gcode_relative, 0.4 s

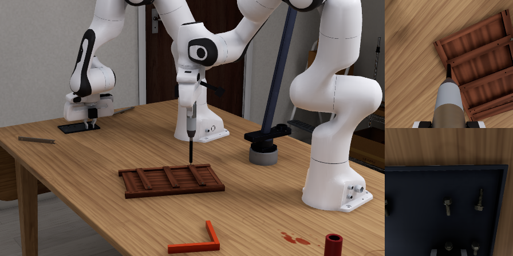R 364 -648 15, 0 0 -100, -100 9 0, 2. L 274 -53 216, -1 1 -100, 71 71 0, 32. Camera 1359 1529 774, -54 -78 -31, -83 56 2

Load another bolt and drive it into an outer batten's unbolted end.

T1 G91 G1 X0.0 Y0.0 Z0.0 A0.0 B0.0 C0.0 S0.0
T2 G91 G1 X-0.3 Y0.2 Z5.3 A0.0 B0.0 C0.0 S0.4
